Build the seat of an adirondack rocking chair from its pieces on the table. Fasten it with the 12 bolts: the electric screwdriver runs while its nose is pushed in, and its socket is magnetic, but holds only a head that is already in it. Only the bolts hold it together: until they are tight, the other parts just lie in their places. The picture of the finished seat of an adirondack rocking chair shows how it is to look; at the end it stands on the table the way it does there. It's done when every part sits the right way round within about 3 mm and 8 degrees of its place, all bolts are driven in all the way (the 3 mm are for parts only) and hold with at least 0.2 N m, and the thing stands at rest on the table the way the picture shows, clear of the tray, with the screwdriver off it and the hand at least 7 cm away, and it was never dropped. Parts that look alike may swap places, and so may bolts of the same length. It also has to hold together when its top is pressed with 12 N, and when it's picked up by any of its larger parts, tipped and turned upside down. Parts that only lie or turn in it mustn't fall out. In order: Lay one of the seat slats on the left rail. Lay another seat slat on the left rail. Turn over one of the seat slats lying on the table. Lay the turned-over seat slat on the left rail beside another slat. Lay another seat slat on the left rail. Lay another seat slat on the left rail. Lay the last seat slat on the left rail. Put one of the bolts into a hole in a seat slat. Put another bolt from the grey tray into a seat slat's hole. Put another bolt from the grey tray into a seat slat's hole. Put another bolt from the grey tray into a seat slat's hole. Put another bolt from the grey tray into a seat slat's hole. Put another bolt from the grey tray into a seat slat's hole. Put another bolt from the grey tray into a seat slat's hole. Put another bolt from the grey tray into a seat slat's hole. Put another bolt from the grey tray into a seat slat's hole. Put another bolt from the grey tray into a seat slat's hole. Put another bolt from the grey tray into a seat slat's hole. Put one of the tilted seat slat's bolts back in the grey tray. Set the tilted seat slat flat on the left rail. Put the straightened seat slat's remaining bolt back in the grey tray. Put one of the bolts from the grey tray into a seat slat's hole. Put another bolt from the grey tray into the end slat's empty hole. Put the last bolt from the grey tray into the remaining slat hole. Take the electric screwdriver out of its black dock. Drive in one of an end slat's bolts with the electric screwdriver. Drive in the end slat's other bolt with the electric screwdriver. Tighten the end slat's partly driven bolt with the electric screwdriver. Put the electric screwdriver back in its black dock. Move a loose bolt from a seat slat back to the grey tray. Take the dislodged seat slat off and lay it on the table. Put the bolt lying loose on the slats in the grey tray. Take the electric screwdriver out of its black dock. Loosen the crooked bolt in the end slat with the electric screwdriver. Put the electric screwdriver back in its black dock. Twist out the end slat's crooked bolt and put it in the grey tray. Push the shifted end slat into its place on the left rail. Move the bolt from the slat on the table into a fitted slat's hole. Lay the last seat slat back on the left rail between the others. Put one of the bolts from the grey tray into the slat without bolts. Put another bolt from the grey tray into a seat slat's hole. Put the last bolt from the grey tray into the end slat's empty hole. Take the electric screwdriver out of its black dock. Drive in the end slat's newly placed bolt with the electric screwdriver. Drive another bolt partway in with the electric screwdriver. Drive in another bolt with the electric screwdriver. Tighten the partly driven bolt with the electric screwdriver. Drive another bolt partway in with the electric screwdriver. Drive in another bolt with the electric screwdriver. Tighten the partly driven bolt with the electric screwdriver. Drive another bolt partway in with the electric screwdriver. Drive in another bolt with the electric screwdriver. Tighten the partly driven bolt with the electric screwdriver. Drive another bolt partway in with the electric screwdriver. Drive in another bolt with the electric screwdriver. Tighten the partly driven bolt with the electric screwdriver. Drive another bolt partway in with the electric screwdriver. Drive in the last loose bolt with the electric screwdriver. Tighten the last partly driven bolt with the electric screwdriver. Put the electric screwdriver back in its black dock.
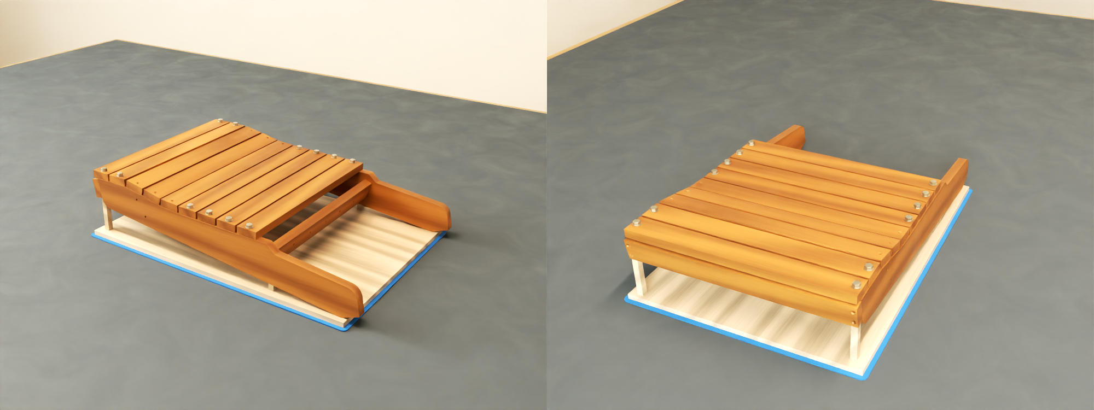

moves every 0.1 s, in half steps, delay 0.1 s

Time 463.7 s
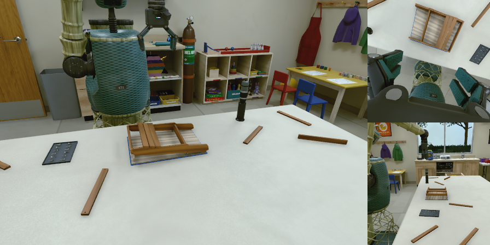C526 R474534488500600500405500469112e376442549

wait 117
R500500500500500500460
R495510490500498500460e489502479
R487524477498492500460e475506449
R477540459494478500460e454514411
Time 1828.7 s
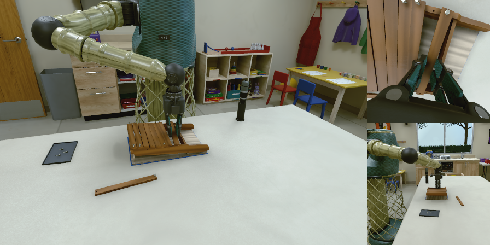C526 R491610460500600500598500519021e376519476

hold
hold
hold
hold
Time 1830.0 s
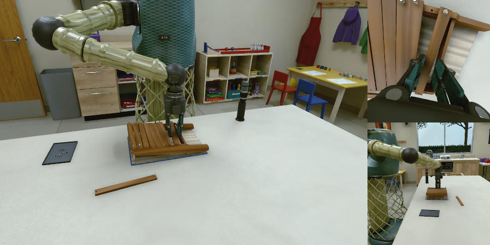C526 R492610460499600500598501519027e377519476

R500490500
R500488500
hold
hold
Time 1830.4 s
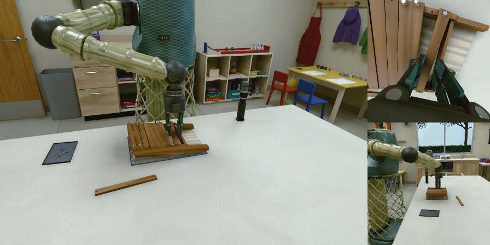C526 R492608460500600500598501519027e377518476

hold
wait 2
R502498500500498500500
R508498500500492500500
R512498499500488500500
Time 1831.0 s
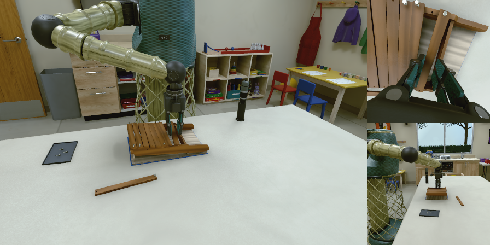C526 R492607460500600500598501520027e377518476

R512498499500488500500
R510498499500490500525
R506500500500494500500
hold
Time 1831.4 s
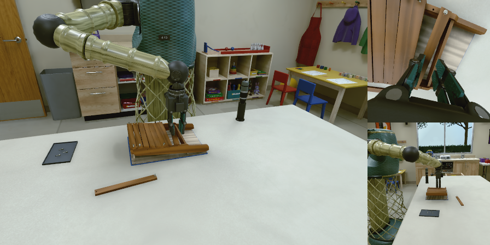C526 R494607460500600500596500528039e379517475

hold
R500502500
hold
hold
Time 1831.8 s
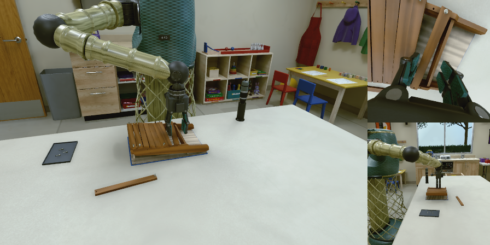C526 R494608460500600500596500528052e379517475

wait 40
R500500502
R500502504
hold
R500504502
R500504500
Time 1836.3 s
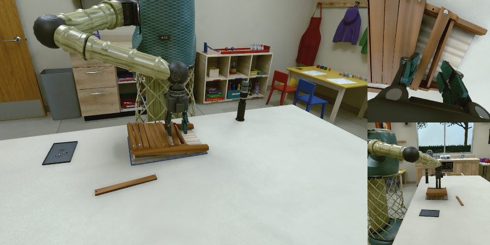C526 R494608460500600500596500528052e379517475

hold
R500502500
R500504500
R500506500
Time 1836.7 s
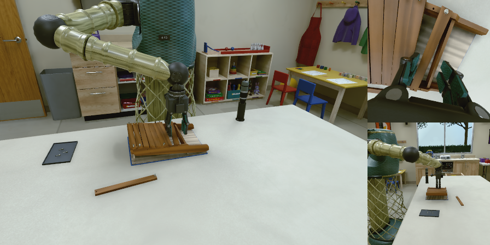C526 R494609460500600500596500528052e379518475

R500508500
R500508502
R500508502
R500510502
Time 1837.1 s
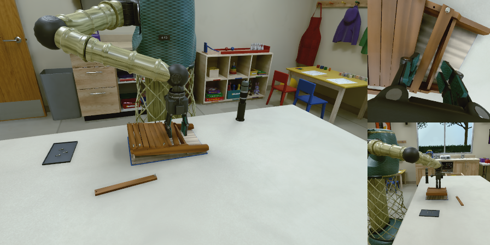C526 R494610460500600500596501528052e380519475

R502510500
R502508500
R500506500
R500506500
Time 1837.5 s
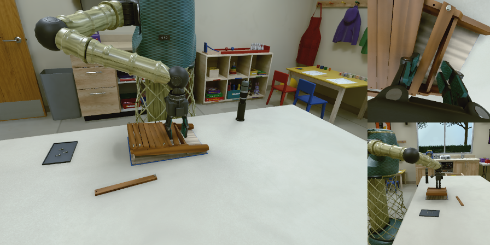C526 R494612460500600500596501528052e380520475

R500506500
R500500500
hold
hold
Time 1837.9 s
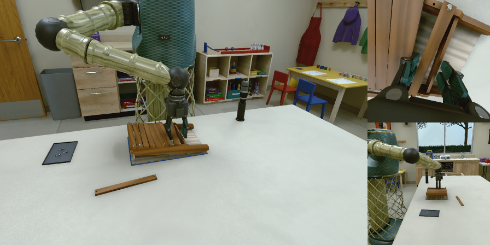C526 R494613460499600500596501528052e380520475

hold
hold
hold
hold
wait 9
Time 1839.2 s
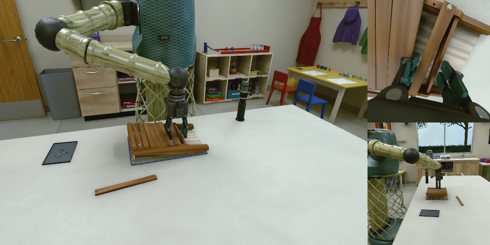C526 R494613460500600500596501528052e380520475

hold
hold
hold
hold
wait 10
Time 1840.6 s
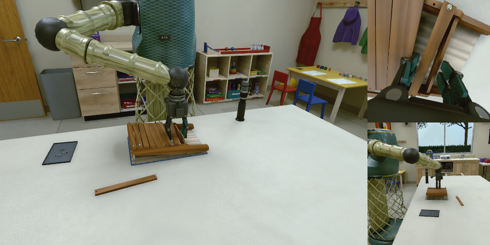C526 R494613460500600500596501528052e380520475

hold
hold
hold
hold
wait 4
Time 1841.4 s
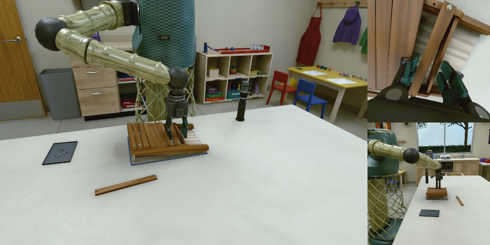C526 R494613460500600500596501528052e380520475

hold
hold
hold
hold
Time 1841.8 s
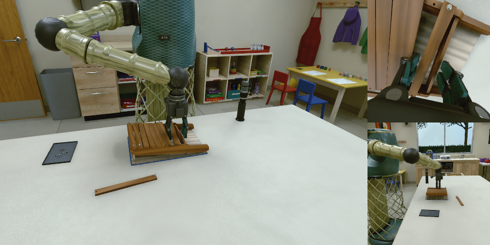C526 R494613460500600500596501528052e380520475

hold
hold
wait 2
R500502500
R500504500
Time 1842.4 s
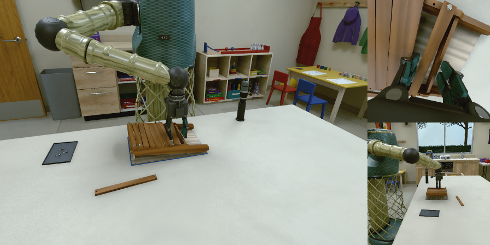C526 R494613460500600500596501528052e380520475

R500506500
hold
R500500500
hold
